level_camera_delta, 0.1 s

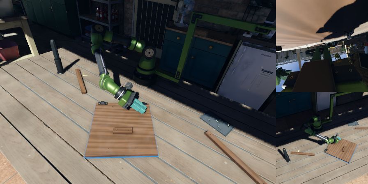R 66 543 545, 84 49 -24, 27 0 96, 14. Camera 593, 5 62 78, 100 -8 0

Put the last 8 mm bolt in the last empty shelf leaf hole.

R502509503500499500496
